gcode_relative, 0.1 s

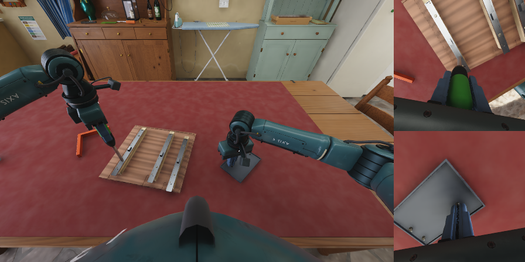R 445 -133 15, 1 0 -100, -30 95 0, 2. L 438 283 183, 1 0 -100, -80 -59 -1, 30. Base. Head 0 45. Camera 110 0 523, 71 0 -71, 0 -100 0

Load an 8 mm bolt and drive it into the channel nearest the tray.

T1 G91 G1 X0.0 Y0.0 Z0.0 A0.0 B0.0 C0.0 S0.0
T2 G91 G1 X0.0 Y0.0 Z0.0 A0.0 B0.0 C0.0 S0.2
